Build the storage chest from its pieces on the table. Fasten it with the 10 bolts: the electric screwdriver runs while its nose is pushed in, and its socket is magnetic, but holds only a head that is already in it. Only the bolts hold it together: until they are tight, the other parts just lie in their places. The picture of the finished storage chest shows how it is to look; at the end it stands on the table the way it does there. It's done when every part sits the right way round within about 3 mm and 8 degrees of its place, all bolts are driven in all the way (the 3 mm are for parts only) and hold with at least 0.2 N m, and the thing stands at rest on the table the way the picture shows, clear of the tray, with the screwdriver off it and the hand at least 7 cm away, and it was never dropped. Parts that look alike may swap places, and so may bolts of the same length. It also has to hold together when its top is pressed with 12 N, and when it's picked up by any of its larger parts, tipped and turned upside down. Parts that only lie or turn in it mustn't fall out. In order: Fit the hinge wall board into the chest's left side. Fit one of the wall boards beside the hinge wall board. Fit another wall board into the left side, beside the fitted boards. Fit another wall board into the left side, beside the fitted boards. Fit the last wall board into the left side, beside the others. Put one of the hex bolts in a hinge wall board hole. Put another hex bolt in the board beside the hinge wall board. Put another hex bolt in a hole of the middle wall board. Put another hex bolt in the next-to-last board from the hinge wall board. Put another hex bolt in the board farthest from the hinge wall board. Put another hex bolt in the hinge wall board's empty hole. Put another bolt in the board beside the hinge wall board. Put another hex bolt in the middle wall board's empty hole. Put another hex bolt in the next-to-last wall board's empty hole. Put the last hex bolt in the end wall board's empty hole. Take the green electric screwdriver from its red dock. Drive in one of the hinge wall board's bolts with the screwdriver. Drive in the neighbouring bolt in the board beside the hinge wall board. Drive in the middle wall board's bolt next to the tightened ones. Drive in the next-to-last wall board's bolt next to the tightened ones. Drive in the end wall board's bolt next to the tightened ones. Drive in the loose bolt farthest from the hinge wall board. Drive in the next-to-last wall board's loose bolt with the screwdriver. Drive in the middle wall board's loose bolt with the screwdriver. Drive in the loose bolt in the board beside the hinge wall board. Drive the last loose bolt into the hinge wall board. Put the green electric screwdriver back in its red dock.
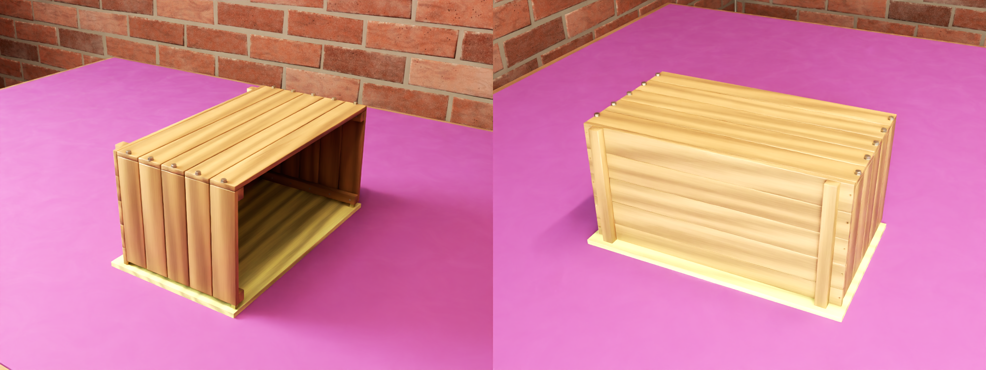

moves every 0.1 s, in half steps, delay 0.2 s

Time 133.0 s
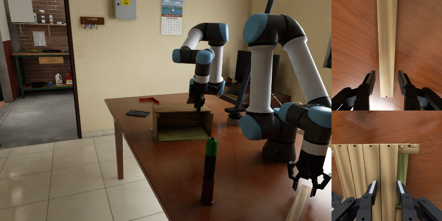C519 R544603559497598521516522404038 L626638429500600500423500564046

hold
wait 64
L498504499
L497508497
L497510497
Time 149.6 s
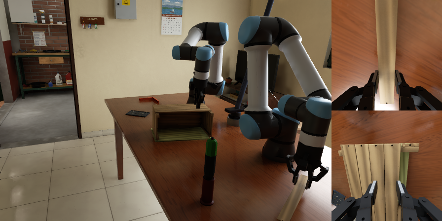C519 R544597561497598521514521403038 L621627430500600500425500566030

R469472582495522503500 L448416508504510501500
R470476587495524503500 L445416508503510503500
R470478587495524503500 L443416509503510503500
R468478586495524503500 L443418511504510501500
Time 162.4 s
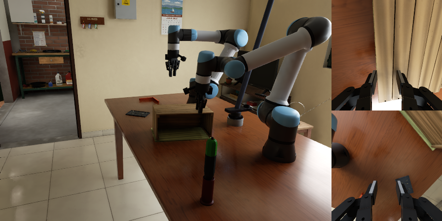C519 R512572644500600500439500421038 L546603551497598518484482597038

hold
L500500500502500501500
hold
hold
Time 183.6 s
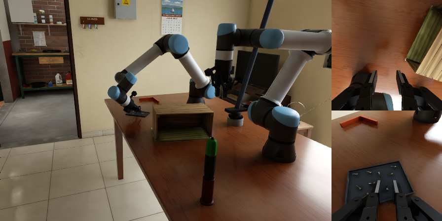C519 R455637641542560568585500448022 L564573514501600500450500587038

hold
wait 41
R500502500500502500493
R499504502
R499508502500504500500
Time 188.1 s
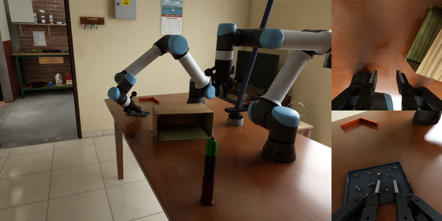C519 R455637641542560568585500448022 L564573514501600500450500587038

R502510501
R502508501500502500500
R500506500
hold
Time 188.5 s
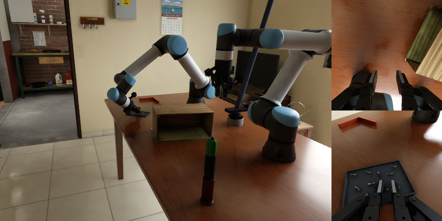C519 R455638641544559567584500446015 L564573514501600500450500587038

R500504500
hold
R500502500
R500502500
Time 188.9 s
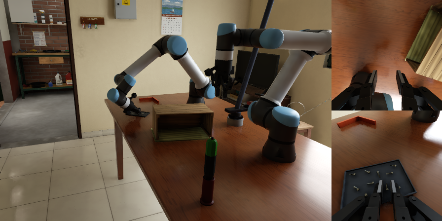C519 R455639641544560567584500445015 L564573514501600500450500587038

hold
R500504500
hold
R500502500
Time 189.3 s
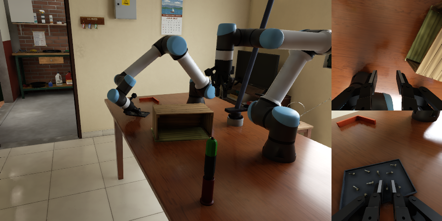C519 R455640641544560567584500445015 L564573514501600500450500587038

R500502500
hold
R500504500
hold
R500502500
R500502500500500500493
R500502500500500500493
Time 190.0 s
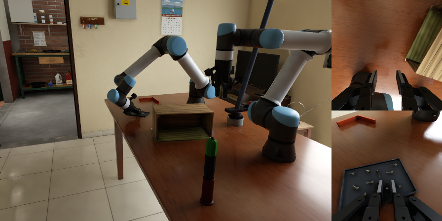C519 R455640641544559567584500445015 L564573514501600500450500587038

R500502500497500500495
hold
hold
hold
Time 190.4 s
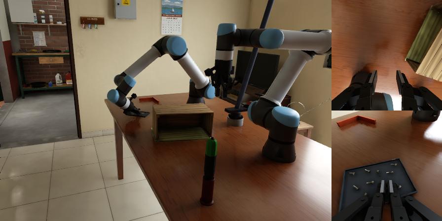C519 R455640641544560567584500446006 L564573514501600500450500587038

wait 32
R503496500
R503488500
R510478501500502503500
R520470501499502507500
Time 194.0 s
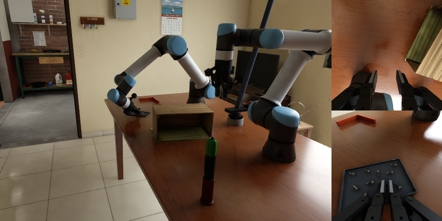C519 R455638641544560567584500445006 L564573514501600500450500587038

R536466502495504512500
R553464503493506518500
R570464505490506523500
R581466504488506526500
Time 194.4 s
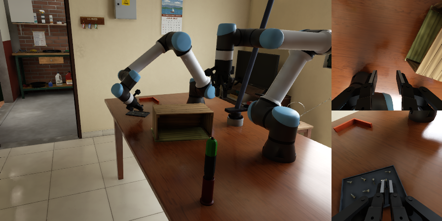C519 R464631642539567563581507442006 L564573514501600500450500587038

R589466500487510531500
R589468495487510531500
R584472485485510530500
R586472476484512528500
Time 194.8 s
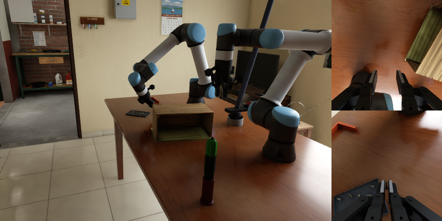C519 R481625642528578556576518437006 L564573514501600501450500587038

R583472468485512527500
R584470464485512527500
R582470462484512525500
R582470460482512524500
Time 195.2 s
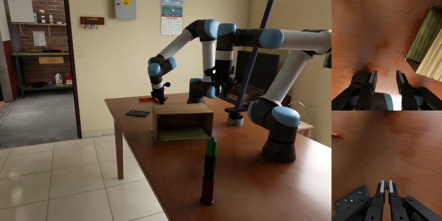C519 R500619635514588545565526429006 L564573514501600501450500587038

R585470457482512524500
R583470455482514524500
R583470455481514526500
R582470457480512523500
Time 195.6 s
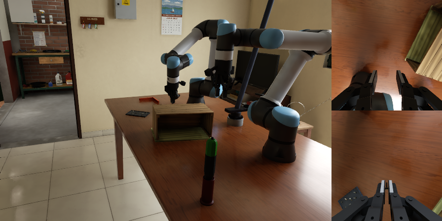C519 R518612626499595532553528420006 L564573514501600500450500587038

R579470457480512523500
R577470456479514521500
R575468449479514521500
R571468442479512521500
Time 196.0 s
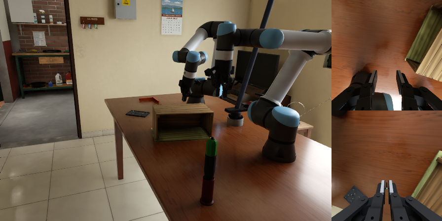C519 R536606616483597519539524411006 L564573514501600500450500587038

R569470435477512520500
R563472433477512520500
R556472429476512519500
R548476428477512517500
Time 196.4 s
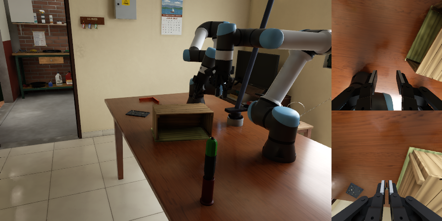C519 R553598601466594504526513404006 L564573514501600500450500587038

R541486437481510516500
R533498449484508513500
R521508466488504508500
R513514479492502506500
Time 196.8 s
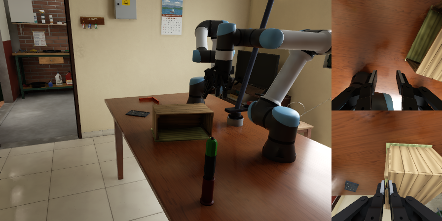C519 R561596589456590494518502402006 L564573514501600500450500587038

R505516488
R501514496
R498508499
hold
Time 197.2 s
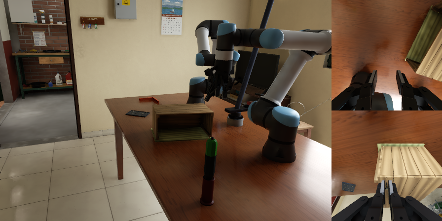C519 R562599587454589492517500401006 L564573514501600500450500587038

hold
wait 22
R500502500
R502506501
R502508501
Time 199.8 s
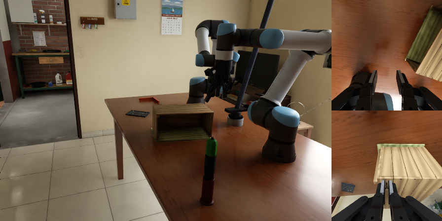C519 R562599586454589492517500401006 L564573514501600500450500587038

R502508501
R500508500
R500506500
hold
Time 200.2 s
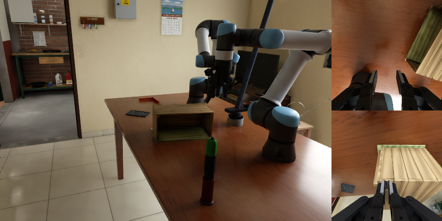C519 R562601587454589492517500401006 L564573514501600500450500587038

R500502500
R500504500
hold
hold
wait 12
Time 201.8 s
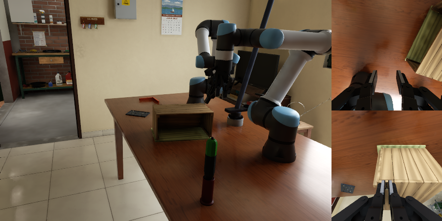C519 R562601587454588492517500401006 L564573514501600500450500587038

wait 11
R499502502
hold
hold
R497504500
hold
hold
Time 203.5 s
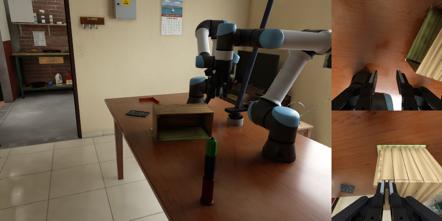C519 R562601587454589492517500401006 L564573514501600500450500587038

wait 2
R500502500
hold
R499502502
R499502502
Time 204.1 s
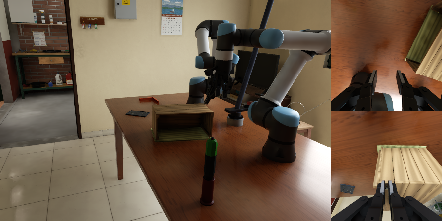C519 R562602587454589492517500401006 L564573514501600500450500587038

hold
hold
hold
hold
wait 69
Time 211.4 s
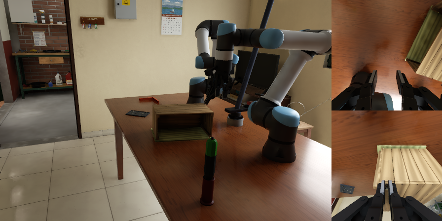C519 R562602587454589492517500402006 L564573514501600500450500587038

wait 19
R500500500500500500515
R500500500500500500508
hold
hold
hold
hold
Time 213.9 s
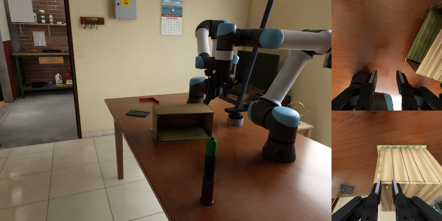C519 R562602587454589492517500402021 L564573514501600500450500587038

hold
hold
hold
hold
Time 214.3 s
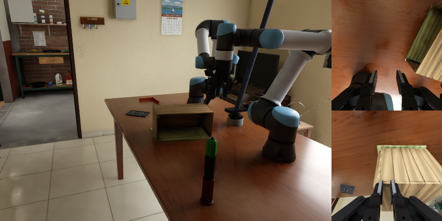C519 R562602587454589492517500401014 L564573514501600500450500587038

hold
hold
hold
R500496500
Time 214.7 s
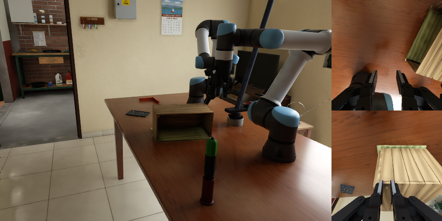C519 R562602587454589492517500402014 L564573514501600500450500587038

R503492500
R503484500
R502476501502500501500
R495470509506494502500
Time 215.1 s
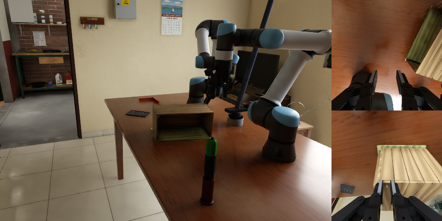C519 R562601587454589492517500402014 L564573514501600500450500587038

R484464515511488502500
R466462524516482503500
R450462534522474505500
R437466543529468506500
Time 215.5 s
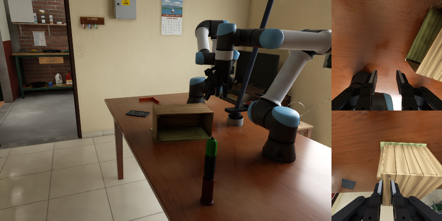C519 R560594589454588494524506403014 L564573514501600500450500587038

R424472548533464507508
R419480549534462506500
R416486549534462506500
R413490549536462507500
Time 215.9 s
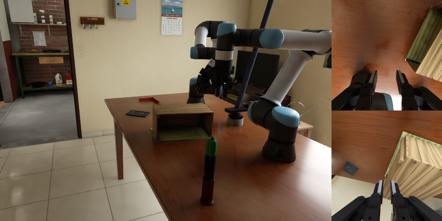C519 R543586600450587501549530418023 L564573514501600500450500587038

R410494549537462506500
R409496551539464504500
R408496553539464504500
R412498554537462503500
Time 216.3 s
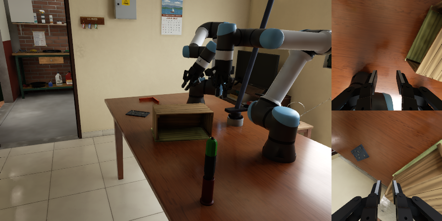C519 R523585611447584510569550447022 L564573514501600500450500587038

R413500552538462501500
R413502552540464503500
R411502555541464501500
R413508555541464498500
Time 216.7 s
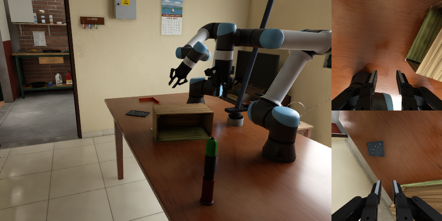C519 R507585621443581516578559479022 L564573514501600500450500587038

R420516550541464498500
R431530544541466498500
R438546539541466498500
R446564533542466497500
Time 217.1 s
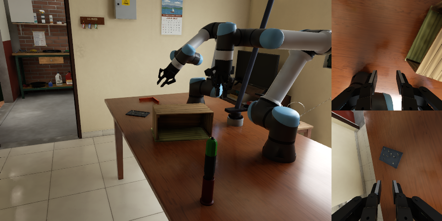C519 R488587632440576524580557519022 L564573514501600500450500587038

R453580531544466495500
R458588527542468494500
R457592526543468492500
R457590526543470492500
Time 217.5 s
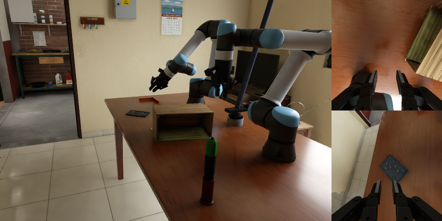C519 R477602639436571531573541555022 L564573514501600500450500587038

R459588526542470494500
R466586524538474493500
R473586519532478493500
R478570513524484497500
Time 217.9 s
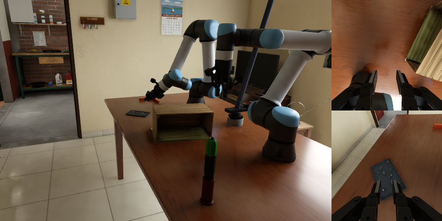C519 R467623646433564538558512581022 L564573514501600500450500587038

R487554510517490499500
R493538505508494499500
R496522502
hold
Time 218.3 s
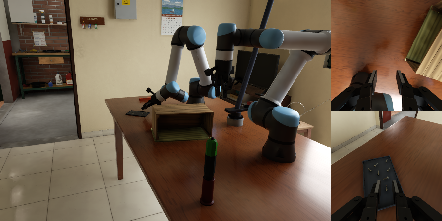C519 R464635648432561540551499586022 L564573514501600500450500587038

R500504500
hold
hold
hold
